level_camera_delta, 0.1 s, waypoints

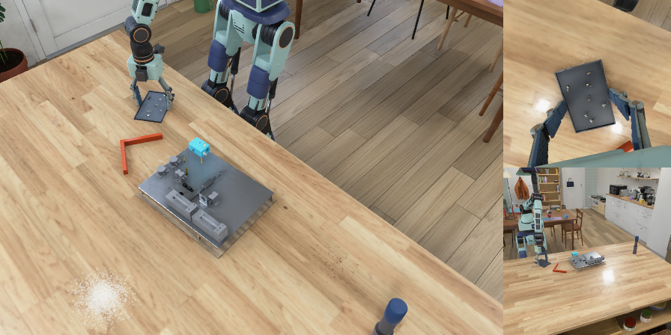R -336 987 1150, 0 100 0, 98 0 -19, 96. Base. Camera 1765, 0 75 66, 100 0 0

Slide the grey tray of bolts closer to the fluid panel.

R500500500499501500516 B500500500
